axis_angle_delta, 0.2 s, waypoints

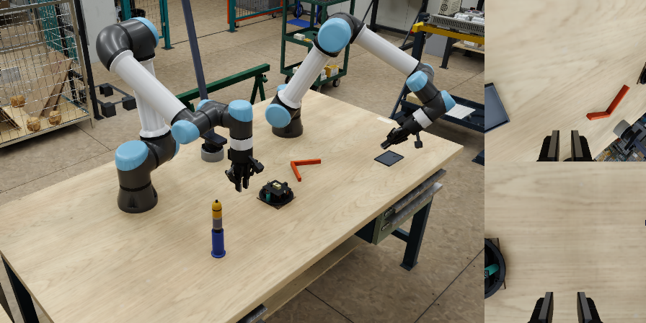R 404 -203 151, 2 0 -100, -2 -100 0, 24. L 563 461 119, -51 -48 -71, -1 -82 57, 11. Camera 1393 -1133 1067, -62 59 -52, 68 73 0

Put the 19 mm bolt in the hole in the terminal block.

right rotation: -0.91 0.42 -0.03 0.2
left position: 1.0 5.1 -1.0; rotation: 0.33 0.61 0.72 17.3
